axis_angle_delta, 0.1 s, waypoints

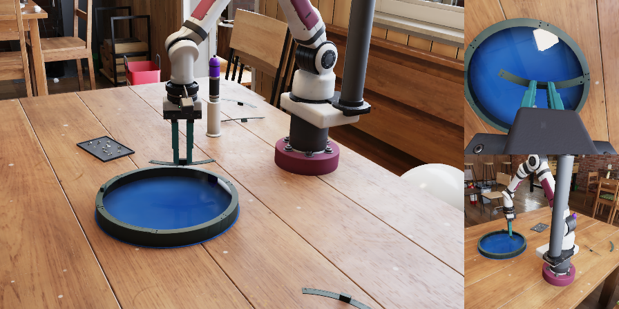R 376 44 103, -1 -2 -100, -93 37 0, 17. Camera 787 1018 585, -44 -80 -41, -88 47 3

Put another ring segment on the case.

position: 3.9 11.6 0.4; rotation: 0.07 0.00 1.00 14.3; gripper: 1.2
